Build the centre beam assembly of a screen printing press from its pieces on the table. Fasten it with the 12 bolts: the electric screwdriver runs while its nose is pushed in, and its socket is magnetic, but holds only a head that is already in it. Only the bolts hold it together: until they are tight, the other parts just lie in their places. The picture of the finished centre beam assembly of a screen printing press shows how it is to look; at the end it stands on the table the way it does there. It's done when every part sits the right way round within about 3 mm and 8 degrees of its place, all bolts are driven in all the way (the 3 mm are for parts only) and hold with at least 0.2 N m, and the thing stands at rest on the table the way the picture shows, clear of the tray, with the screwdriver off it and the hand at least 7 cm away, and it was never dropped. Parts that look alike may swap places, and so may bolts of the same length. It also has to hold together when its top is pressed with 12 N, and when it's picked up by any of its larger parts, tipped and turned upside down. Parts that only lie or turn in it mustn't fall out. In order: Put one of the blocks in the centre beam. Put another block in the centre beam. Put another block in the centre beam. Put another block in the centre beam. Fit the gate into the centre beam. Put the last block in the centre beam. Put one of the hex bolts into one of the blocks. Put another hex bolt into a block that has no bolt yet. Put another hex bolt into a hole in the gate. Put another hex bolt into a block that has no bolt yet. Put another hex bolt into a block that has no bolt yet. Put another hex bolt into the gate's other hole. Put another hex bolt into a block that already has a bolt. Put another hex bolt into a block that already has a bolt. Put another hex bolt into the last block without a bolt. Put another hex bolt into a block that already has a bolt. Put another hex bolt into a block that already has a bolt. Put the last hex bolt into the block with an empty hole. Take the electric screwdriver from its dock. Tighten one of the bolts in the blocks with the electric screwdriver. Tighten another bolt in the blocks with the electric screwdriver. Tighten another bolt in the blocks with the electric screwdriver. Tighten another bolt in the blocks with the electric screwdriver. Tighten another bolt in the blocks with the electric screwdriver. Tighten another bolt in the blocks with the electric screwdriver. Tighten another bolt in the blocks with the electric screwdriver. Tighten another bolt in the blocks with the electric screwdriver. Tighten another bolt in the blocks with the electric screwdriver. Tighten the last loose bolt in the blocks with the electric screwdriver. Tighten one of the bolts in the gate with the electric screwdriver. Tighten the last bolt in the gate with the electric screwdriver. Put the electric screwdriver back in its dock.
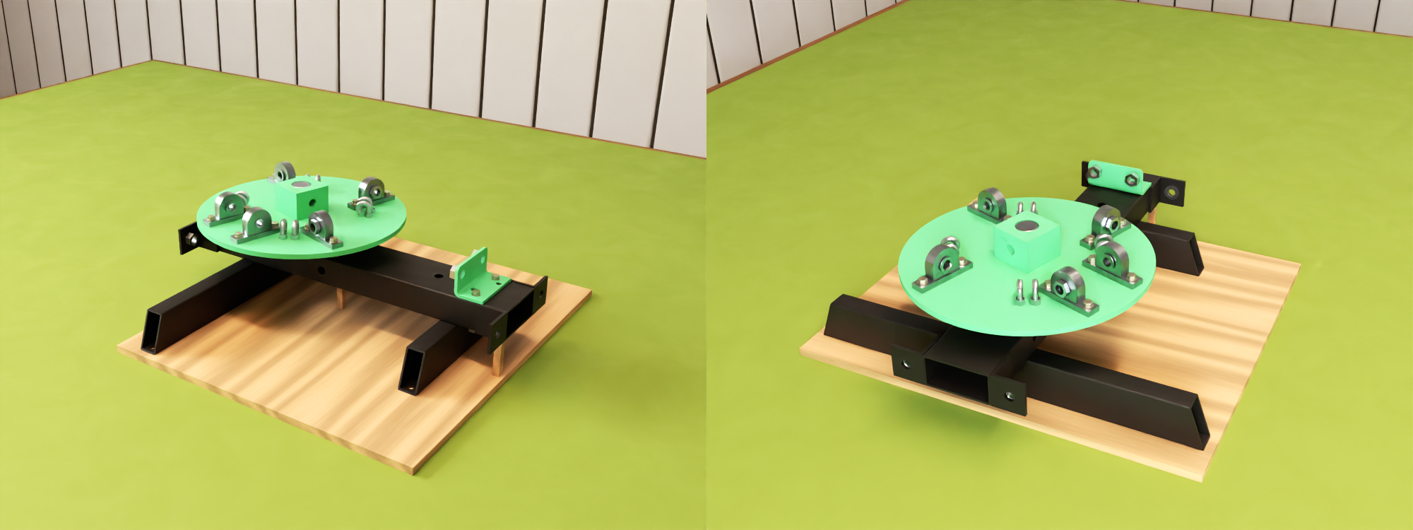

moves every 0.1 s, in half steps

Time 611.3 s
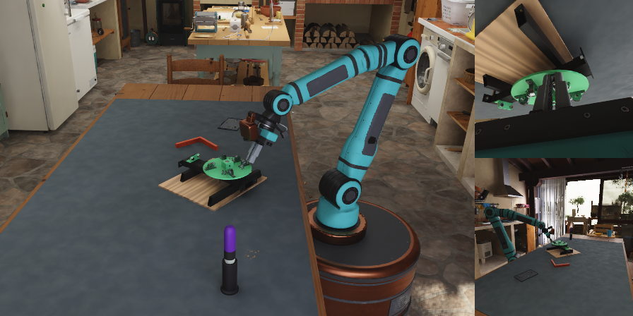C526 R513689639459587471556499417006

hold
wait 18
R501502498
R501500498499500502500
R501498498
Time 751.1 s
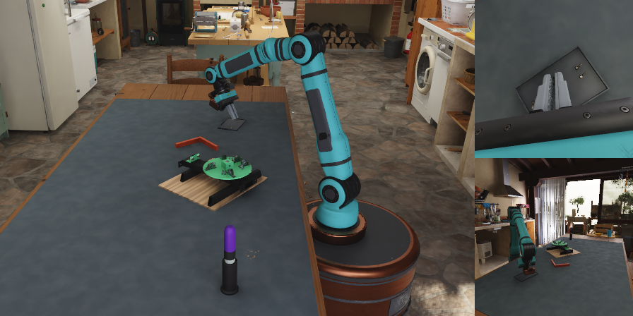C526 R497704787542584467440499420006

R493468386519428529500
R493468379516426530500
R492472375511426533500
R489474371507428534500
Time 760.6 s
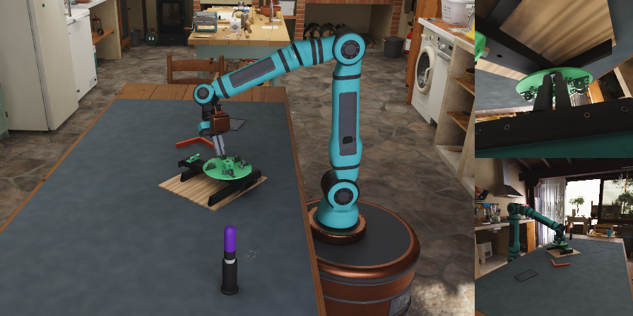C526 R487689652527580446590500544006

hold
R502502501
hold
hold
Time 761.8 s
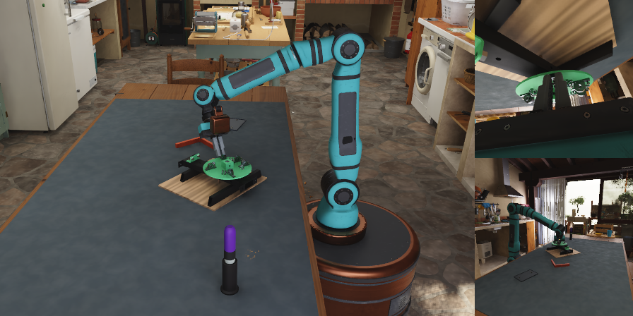C526 R487690651527579446590500544006

hold
hold
hold
hold
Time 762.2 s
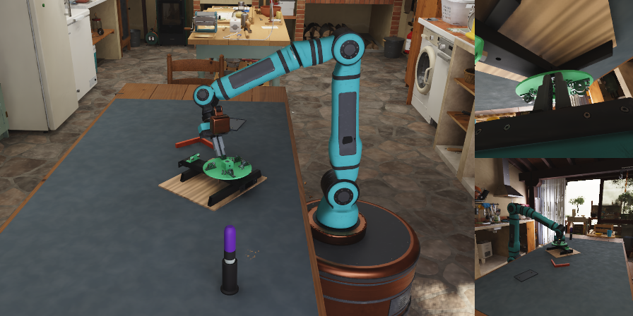C526 R487690651527579446590500544006

hold
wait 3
R500498500500500500514
R500498500500500500504
hold
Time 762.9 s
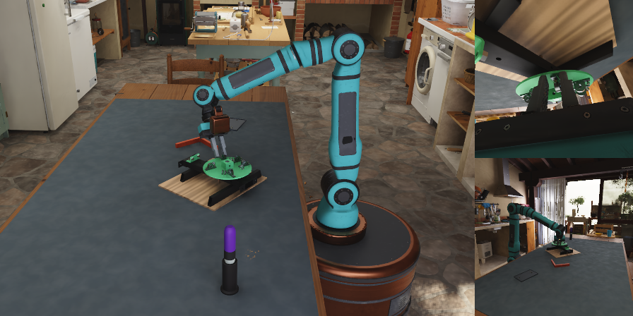C526 R487690651527579446590500544010

hold
hold
hold
hold
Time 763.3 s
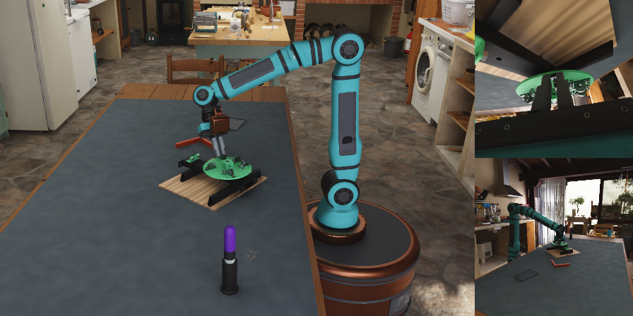C526 R487690651527579446590500544010

hold
hold
hold
hold
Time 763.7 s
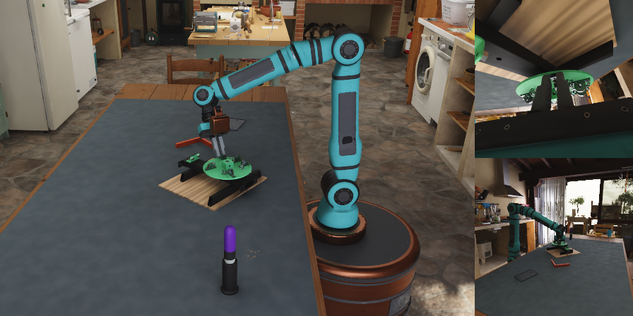C526 R487690651527579446590500544010

hold
hold
hold
hold
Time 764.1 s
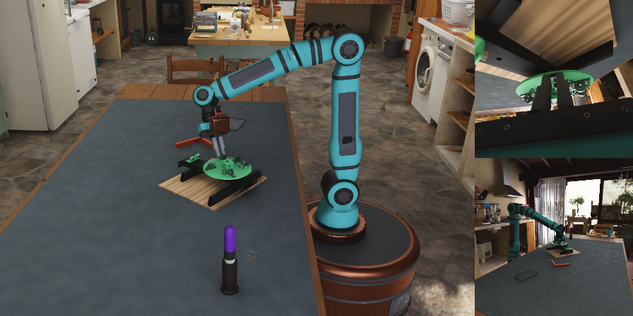C526 R487690651527579446590500544010

hold
hold
hold
hold
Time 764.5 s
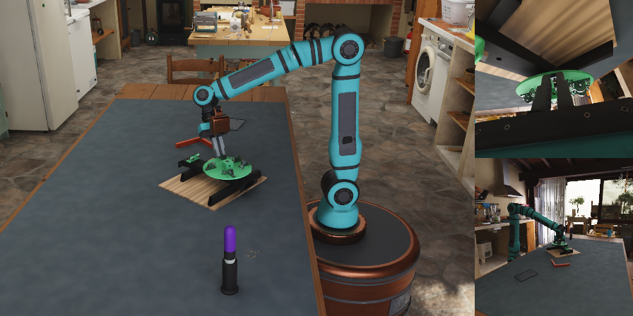C526 R487690651527579446590500544010

hold
hold
hold
hold
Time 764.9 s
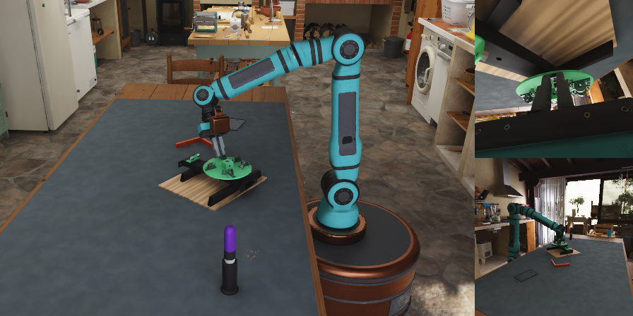C526 R487690651527579446590500544010

hold
hold
hold
hold
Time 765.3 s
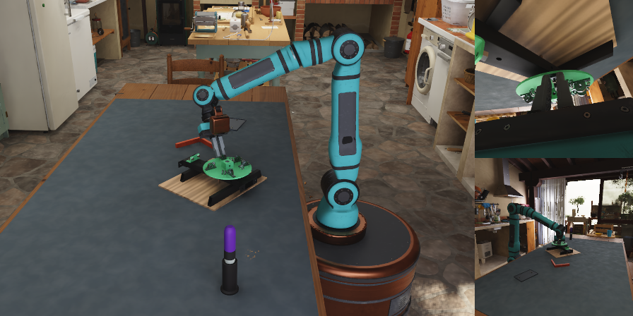C526 R487690651527579446590500544010

hold
hold
hold
hold
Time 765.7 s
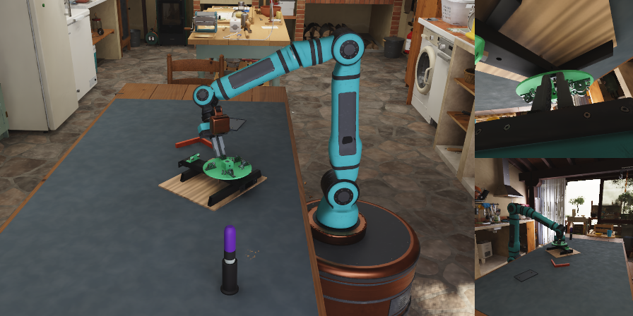C526 R487690651527579446590500544010

hold
hold
hold
hold
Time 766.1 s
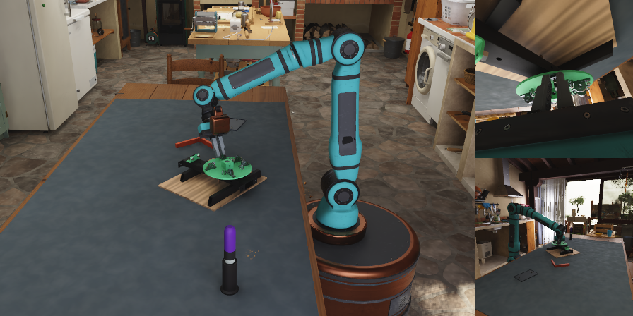C526 R487690651527579446590500544010

hold
hold
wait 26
R504490502
R504476506
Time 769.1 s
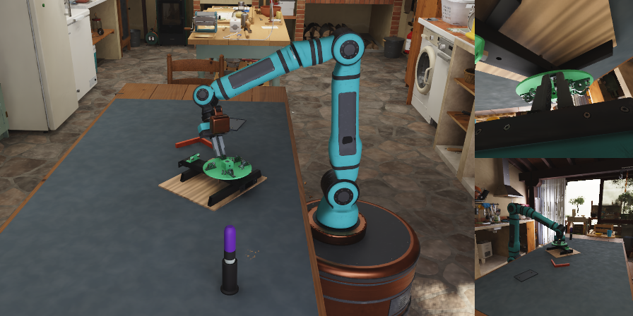C526 R487690651527579446590500544010

R505464518500506500500
R505464540498522499500
R508468566496542500503
R510476590496562500500
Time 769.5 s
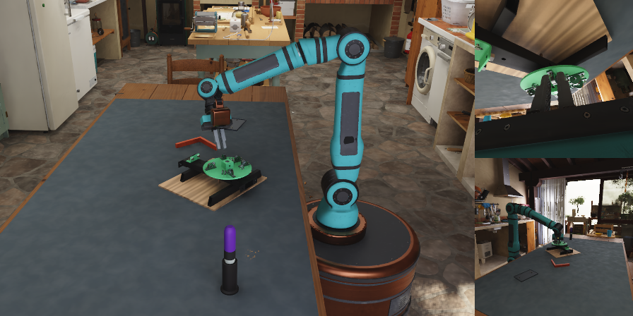C526 R487685659519579441595500531013

R513482607494574500506
R514490618494578500500
R512494626494580501505
R510498629494580502500
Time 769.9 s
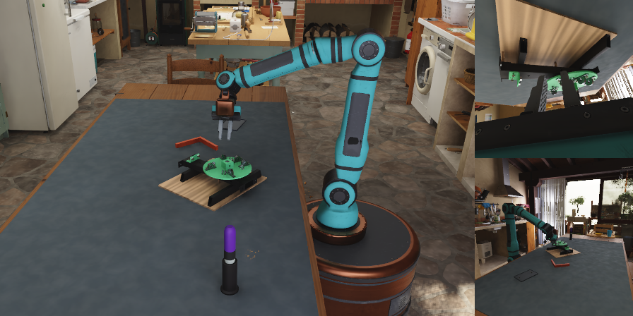C526 R489683678492576435599500488022

R511500632496580502503
R512502634496578503500
R512502636497578503500
R512504636495576504500
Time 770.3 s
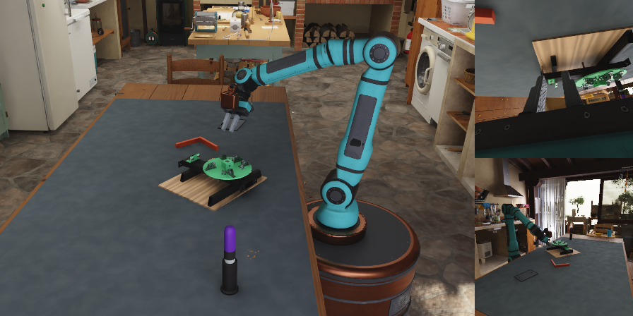C526 R491683700464573442585500447025

R512506637497576504500
R510510635498576504500
R511512634498576504500
R513512634499576504500
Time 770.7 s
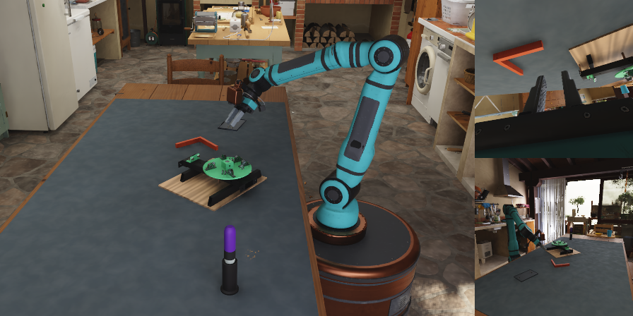C526 R492685722442571460556499417025

R515512634499574504500
R514510634500574507500
R513512634501574507500
R512516633502576507500
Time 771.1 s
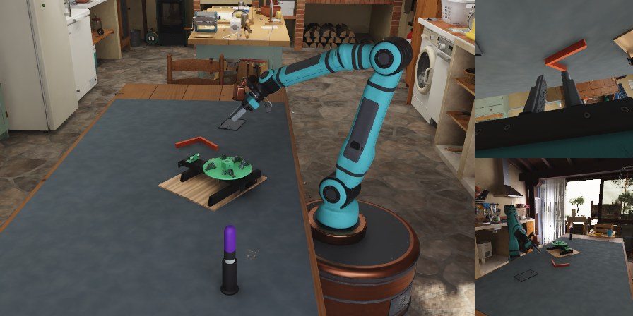C526 R494687743428569487518499402025

R511518632503576507500
R510520632503576506500
R510520630504576506500
R511520627502576504500
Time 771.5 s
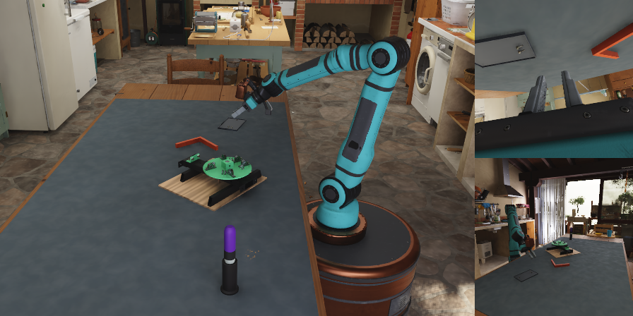C526 R496691765427566518476499403025

R509520618503572504500
R509518602504562505500
R506514580506550504500
R504510559506538503500
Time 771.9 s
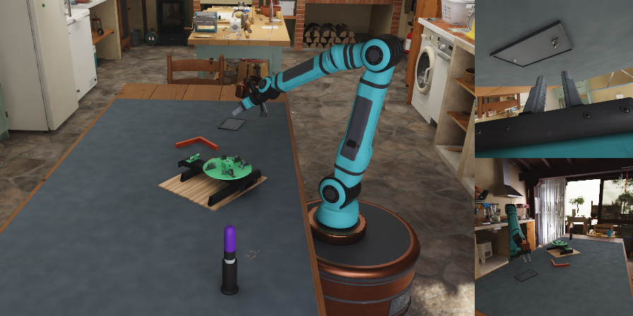C526 R497694781436565542445499416025

R503508543504528502500
R504506534504522502500
R504506529502520503500
R506506526501518502500
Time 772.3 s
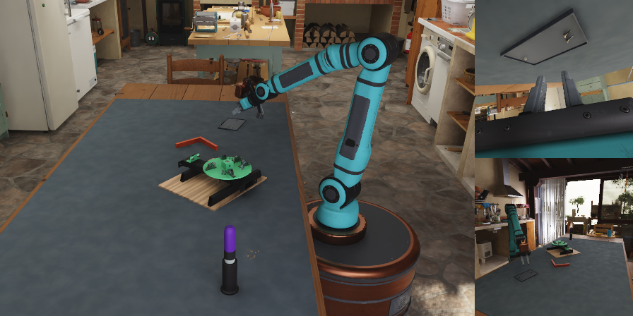C526 R497695786441563550435500424025

R504504523501516502500
R503502524501516501500
R503502524501516501500
R505506528501520501500
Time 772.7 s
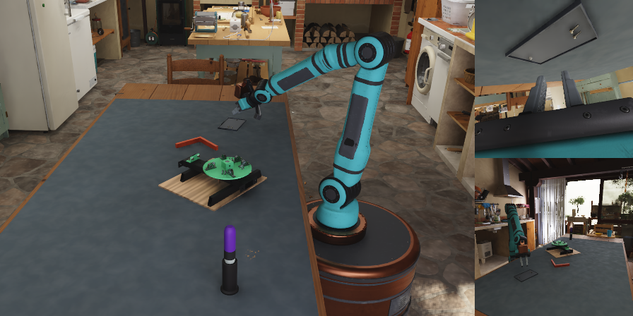C526 R498696790445563555429499430025

R506508534501522501500
R505512541503528503500
R504516549504534501500
R504522555504538501500
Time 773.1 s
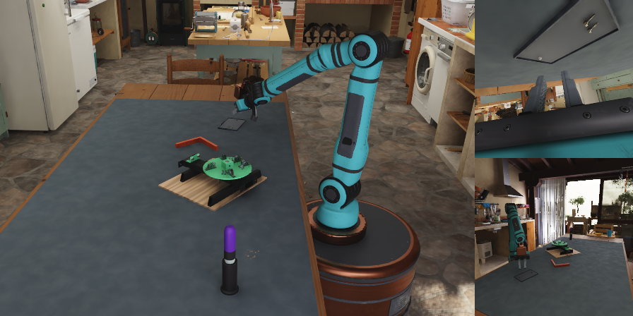C526 R498700797455562563418499442025

R502528554503536502500
R502534544503526502500
R500534531
R502524517
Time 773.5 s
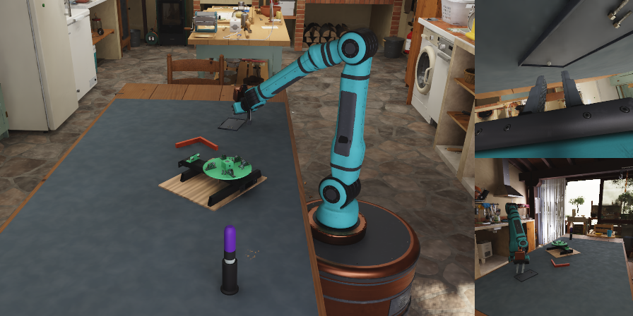C526 R498705804463561570411499454025

hold
hold
R501498498
hold
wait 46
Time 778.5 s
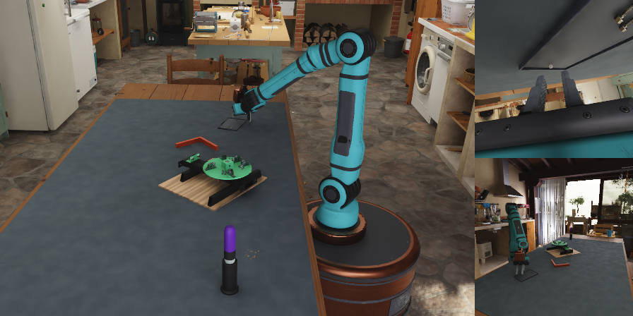C526 R498706804463561570411500454025

R503498499500500500487
R502504501
R503508504
R502512505
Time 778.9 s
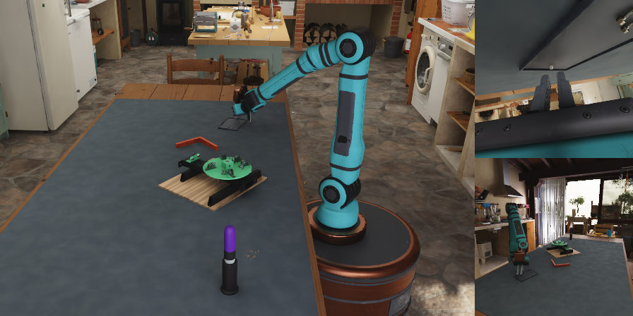C526 R498707805464561570411500454012

R501512503
R499510502
R500508500
hold
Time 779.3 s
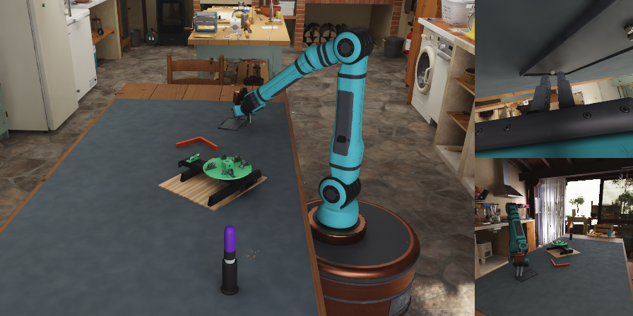C526 R498709805464561570411500454012

hold
hold
R501500498
hold
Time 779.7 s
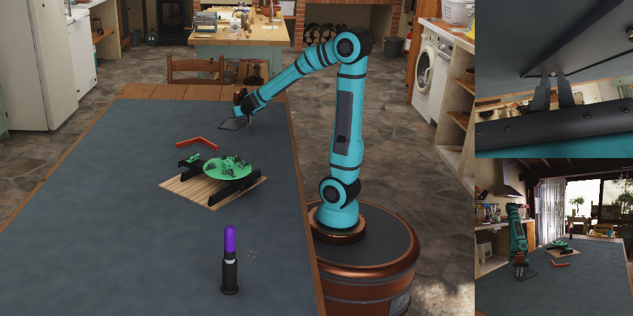C526 R498710805464561570411500454012

R501500498502500501487
hold
hold
R503498499500500500500
